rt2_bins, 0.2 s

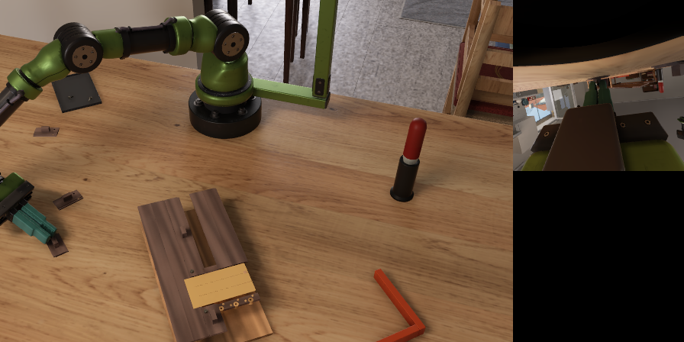R 465 -189 24, 16 87 -46, -98 18 0, 6. Camera 1050 395 856, -70 -21 -68, -29 96 1

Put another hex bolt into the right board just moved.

0 128 127 128 135 127 128 255
